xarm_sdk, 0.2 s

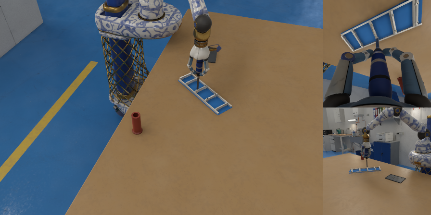R 445 -394 139, 0 -3 -100, 2 -100 3, 20, tips 0 -18 145, 19 12 145, -12 7 145. Base. Camera 670 -1548 1056, -24 67 -71, 94 33 -1
arm.set_servo_cartesian([444.5, -394.3, 138.8, 178.2, 0.2, 1.3])
arm.set_gripper_position(120)
arm.move_thumb(0.0, -17.7, 144.9)
arm.move_index(19.4, 11.6, 145.3)
arm.move_middle(-11.6, 7.5, 145.4)
base.move(0.0, 0.0, 0.0)

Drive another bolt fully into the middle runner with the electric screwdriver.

arm.set_servo_cartesian([444.6, -393.7, 138.6, 178.3, 0.3, 1.3])
arm.set_gripper_position(97)
arm.move_thumb(2.0, 9.4, 127.9)
arm.move_index(-14.8, -12.1, 116.4)
arm.move_middle(17.3, -9.6, 121.5)
base.move(0.0, -0.2, 0.0)
